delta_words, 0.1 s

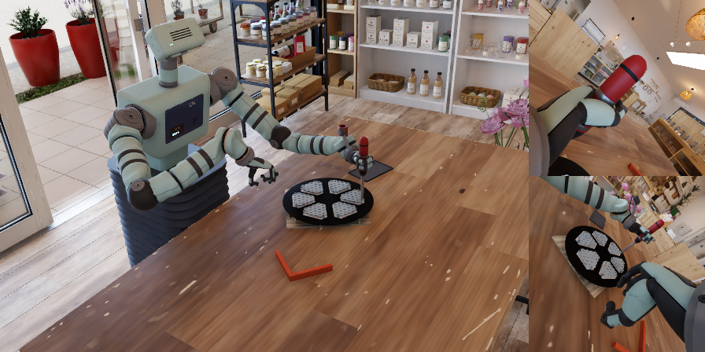R -60 842 1476, 0 100 0, 97 0 22, 18, tips 14 18 91, 14 60 92, 5 36 62. L 237 816 1506, -46 -4 -89, -89 2 46, 0, tips 30 -55 86, 16 -30 60, 5 -29 59. Base. Camera 1007, -3 48 88, 100 7 0

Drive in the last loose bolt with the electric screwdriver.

R right 0 open 1t500500500m500500500 L right 0 tipaway 0t498497498i502493485m500491489
